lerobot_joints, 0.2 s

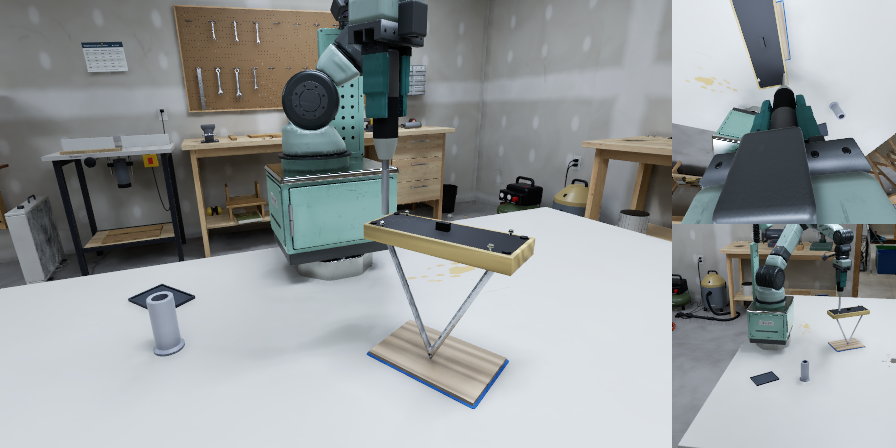R joints -69 45 -100 120 -134 -75 102, 356 -31 365, 0 -1 -100, 49 -87 1, 33. Camera 816 -258 370, -91 30 -30, 33 94 -4
{"j1.pos": -69.2, "j2.pos": 45.0, "j3.pos": -99.7, "j4.pos": 119.9, "j5.pos": -134.2, "j6.pos": -75.3, "j7.pos": 101.8, "grip.pos": 36}

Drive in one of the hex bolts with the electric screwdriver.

{"j1.pos": -69.2, "j2.pos": 45.0, "j3.pos": -99.6, "j4.pos": 120.7, "j5.pos": -134.0, "j6.pos": -74.7, "j7.pos": 101.2, "grip.pos": 0}
